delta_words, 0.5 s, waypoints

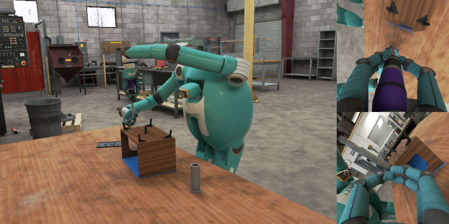R -203 381 1673, 37 -1 -93, -58 78 -24, 0, tips 0 -4 129, 12 3 130, -12 4 130. L -205 244 1670, 7 100 -5, -78 2 -62, 18, tips 0 20 145, 12 -10 146, -12 -20 145. Base. Camera 1319, -1 20 98, 100 3 0

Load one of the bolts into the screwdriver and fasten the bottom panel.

R up 1t500503498i500498498m500497498 L right 3 up 1 away 3 ccw 30 close 15t500471486i500509497m500533481 B500500500
